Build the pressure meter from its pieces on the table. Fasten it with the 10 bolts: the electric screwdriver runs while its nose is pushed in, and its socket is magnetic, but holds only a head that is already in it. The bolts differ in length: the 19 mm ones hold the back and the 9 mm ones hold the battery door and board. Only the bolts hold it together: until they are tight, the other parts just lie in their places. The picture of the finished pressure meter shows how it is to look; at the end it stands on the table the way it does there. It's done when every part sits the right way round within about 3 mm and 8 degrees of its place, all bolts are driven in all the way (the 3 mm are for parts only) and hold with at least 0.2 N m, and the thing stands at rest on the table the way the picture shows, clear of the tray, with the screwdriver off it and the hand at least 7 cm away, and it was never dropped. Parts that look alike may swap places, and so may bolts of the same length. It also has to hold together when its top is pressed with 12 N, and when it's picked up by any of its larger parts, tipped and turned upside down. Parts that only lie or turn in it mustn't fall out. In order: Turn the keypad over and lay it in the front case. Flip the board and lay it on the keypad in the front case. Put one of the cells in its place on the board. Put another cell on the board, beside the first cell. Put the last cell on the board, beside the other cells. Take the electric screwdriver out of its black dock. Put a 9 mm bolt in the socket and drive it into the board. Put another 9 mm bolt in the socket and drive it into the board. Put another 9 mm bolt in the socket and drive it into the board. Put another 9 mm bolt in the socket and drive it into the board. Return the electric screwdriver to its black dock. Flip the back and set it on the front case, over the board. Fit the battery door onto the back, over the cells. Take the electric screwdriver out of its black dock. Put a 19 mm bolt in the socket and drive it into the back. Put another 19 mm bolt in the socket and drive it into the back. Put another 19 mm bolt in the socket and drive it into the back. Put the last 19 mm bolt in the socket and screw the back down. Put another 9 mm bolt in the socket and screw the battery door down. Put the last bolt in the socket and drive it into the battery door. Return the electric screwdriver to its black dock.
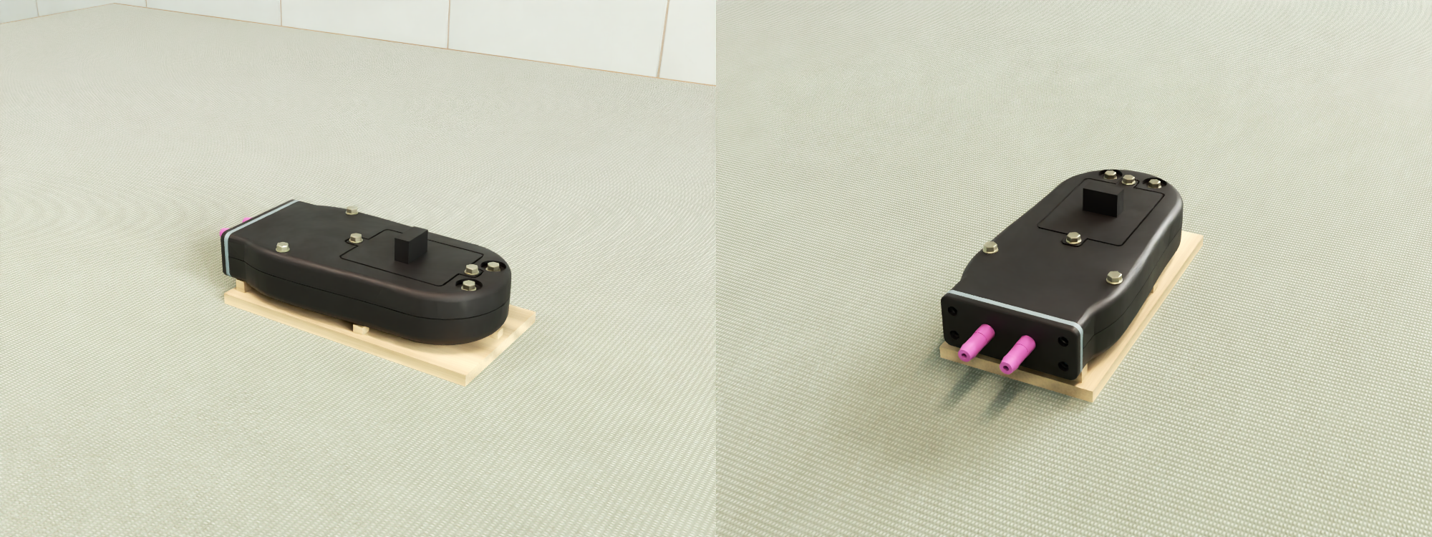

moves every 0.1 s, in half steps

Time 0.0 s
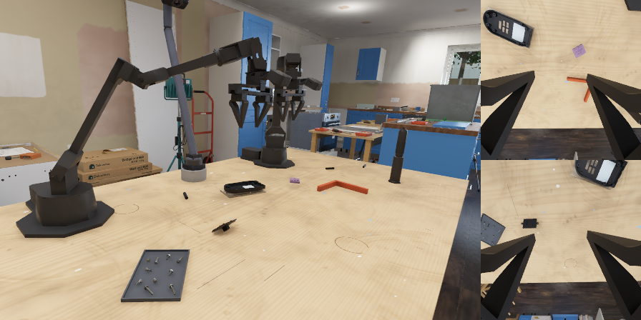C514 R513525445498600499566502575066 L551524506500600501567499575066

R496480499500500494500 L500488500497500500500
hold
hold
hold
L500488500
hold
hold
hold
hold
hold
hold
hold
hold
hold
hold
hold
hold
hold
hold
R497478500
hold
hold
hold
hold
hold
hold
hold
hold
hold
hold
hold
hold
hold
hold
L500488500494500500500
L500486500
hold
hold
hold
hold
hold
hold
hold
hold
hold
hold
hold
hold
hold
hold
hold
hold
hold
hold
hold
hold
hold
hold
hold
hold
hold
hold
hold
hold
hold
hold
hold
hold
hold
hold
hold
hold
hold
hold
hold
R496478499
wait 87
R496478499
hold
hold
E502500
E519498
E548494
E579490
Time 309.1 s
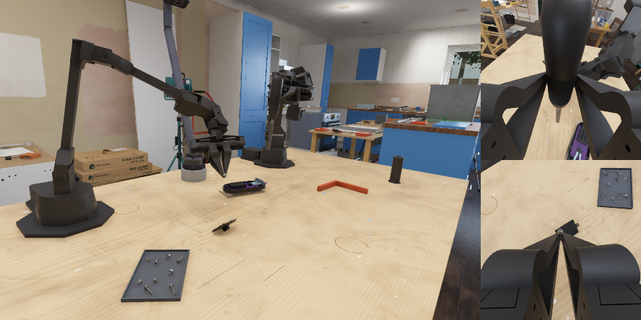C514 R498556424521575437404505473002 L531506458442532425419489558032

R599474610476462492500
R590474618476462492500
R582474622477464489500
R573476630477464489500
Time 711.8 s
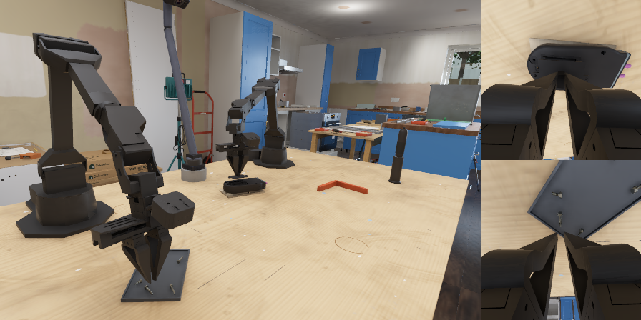C514 R472579351517598489568497574008 L506571482504600492586501551007

L499478496482502495500
L499482496482502495500
L499486496
L497494497489502497500
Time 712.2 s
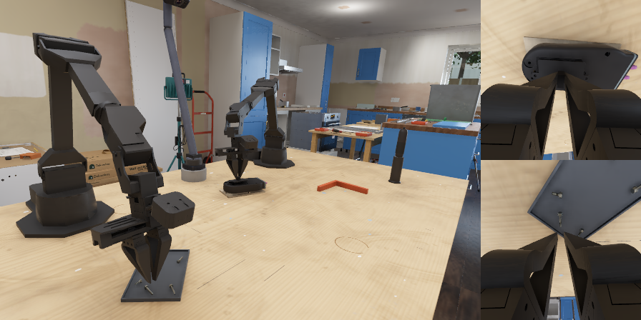C514 R472579351517598489568497574008 L507574482508599488587499550007

L499500499493502498500
L499500499
L499502499
hold
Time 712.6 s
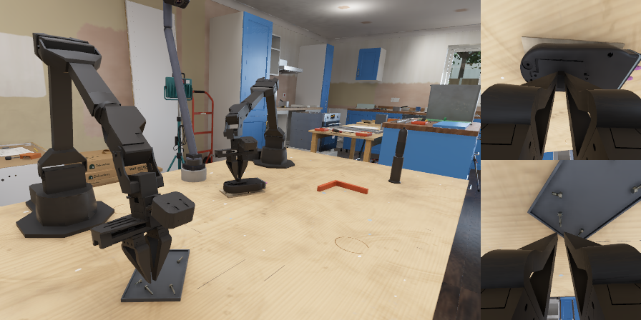C514 R472579351517598489568497574008 L507576482509599486587499549007

L497500500499500501500
L497498500
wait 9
L494498500
L493496501
L490494498
L487494501
L484492501
L484492501500500503500
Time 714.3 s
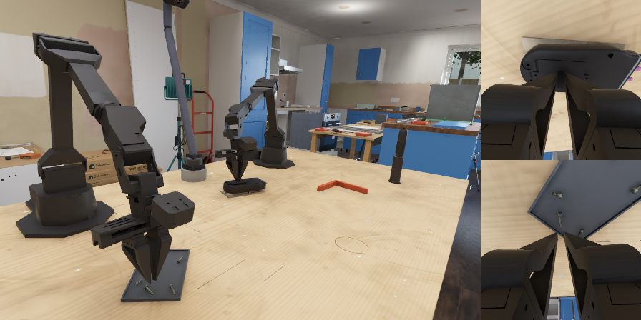C514 R472579351517598489568497574008 L507576482509599486587499550007

L484492501
L484492501
L483492499
L482492498
hold
L482492498
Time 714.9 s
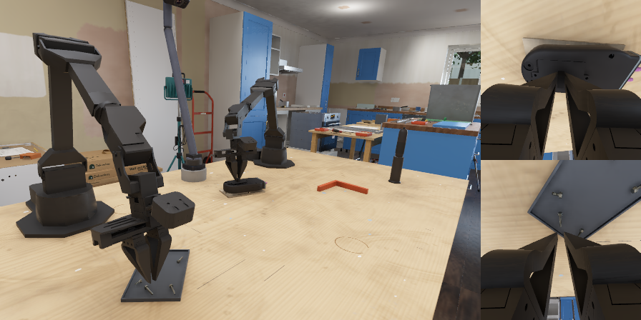C514 R472579351517598489568497574008 L506576482509599486587499550007

hold
L484496501
L486502502
L487510506501502501500
L489518512503502500500
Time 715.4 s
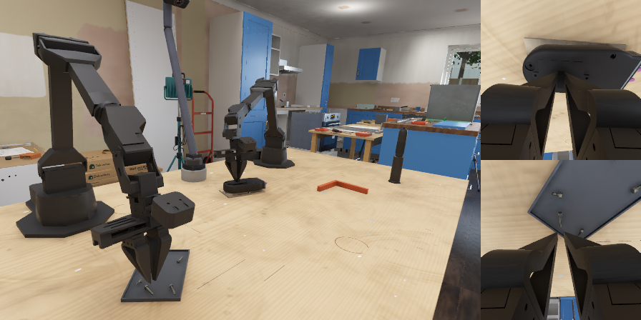C514 R472579351517598489568497574008 L506576482508599486587500550007

L494522514
L496524514506500500500
L499524514
L501524516507500499500
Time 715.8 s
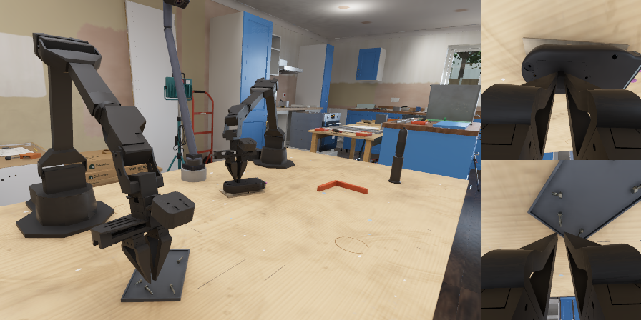C514 R472579351517598489568497574008 L506577482508599486587500549007

hold
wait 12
L501518513506500497500
L500498503500500500500
L499480496496500501503
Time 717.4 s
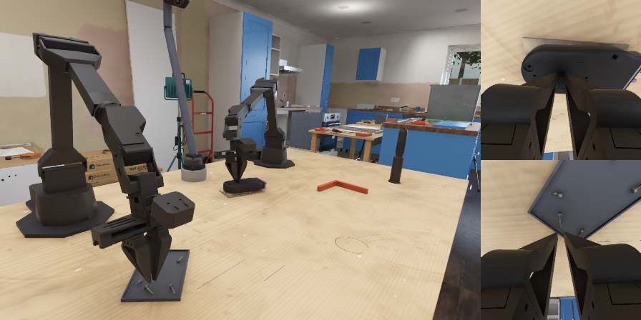C514 R472579351516598489568497574008 L506577482508599486587500549007

L497476494494500503500
L497472494
L496458490493500504500
L495444488491500505500
L494432487
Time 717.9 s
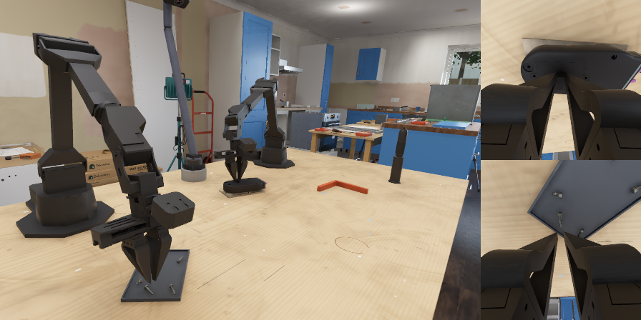C514 R472579351516598489568497574008 L506576482508599486587500550010

L494420487
L495412488
L496412490
L498432491490500504500
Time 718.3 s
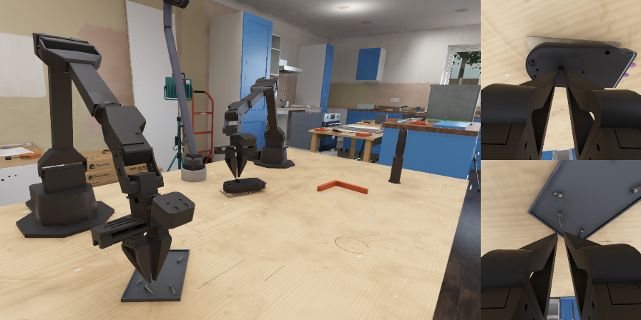C514 R472579351516598489568497574008 L506573482508599487587499550010

L499452493
L499460493491500502500
hold
hold
L496462493
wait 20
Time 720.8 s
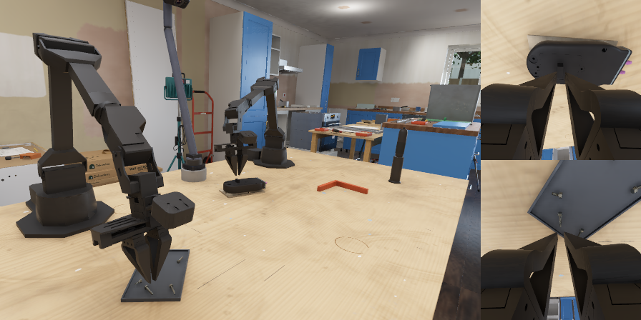C514 R472579351516598489568497574008 L506571482509599487587499550010

L497462494493500504500
hold
R506486495
hold
hold
hold
hold
hold
hold
hold
L496464493
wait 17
L496464493
L498452491491500505500
L502438490491498505540
L515422487491494508540
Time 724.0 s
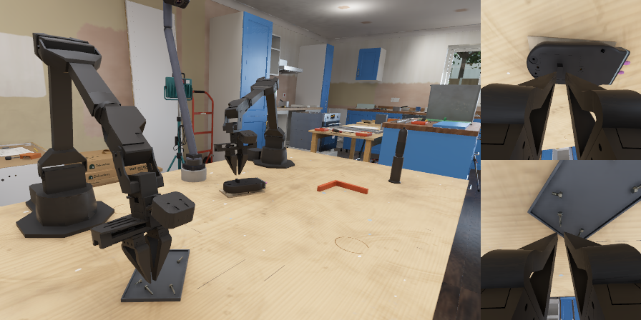C514 R472579351517598489568497574008 L506570482509599487587499550011

L531410483491486514540
L560412484493474519539
L587422486499464525500
L611432486498452531500
